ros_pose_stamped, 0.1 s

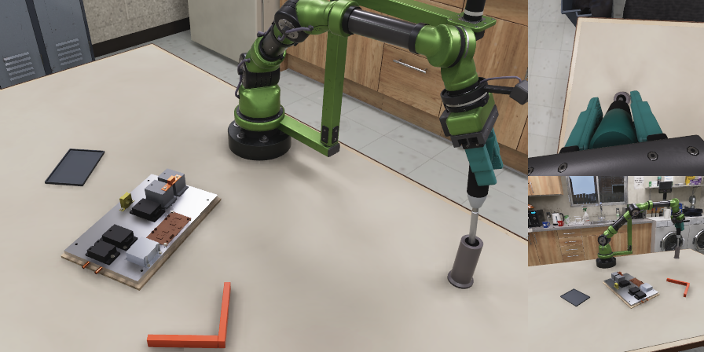R 45 621 261, -16 44 -88, 96 29 -3, 38. Camera 781 890 757, -54 -60 -59, -74 67 0
pose: {position: {x: 0.0453, y: 0.6211, z: 0.2610}, orientation: {x: -0.583, y: -0.777, z: -0.129, w: 0.202}}
gripper: {position: 0.0384}

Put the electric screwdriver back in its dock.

pose: {position: {x: 0.0420, y: 0.6266, z: 0.2340}, orientation: {x: -0.584, y: -0.781, z: -0.124, w: 0.184}}
gripper: {position: 0.0000}
